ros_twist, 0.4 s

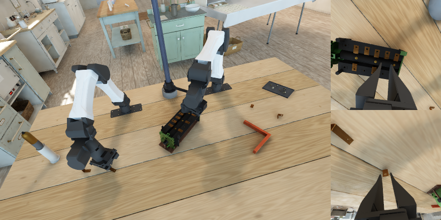R 427 -394 31, 19 25 -95, -78 62 0, 23. L 281 12 115, -13 -12 -98, -62 78 -1, 22. Camera 820 -148 682, -70 9 -70, 23 97 -11

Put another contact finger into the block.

right_twist: {linear: {x: 0.000, y: 0.000, z: -0.002}, angular: {x: 0.00, y: 0.00, z: 0.00}}
right_gripper: {position: 0.020}
left_twist: {linear: {x: 0.000, y: 0.000, z: 0.000}, angular: {x: 0.00, y: 0.00, z: 0.00}}
left_gripper: {position: 0.022}
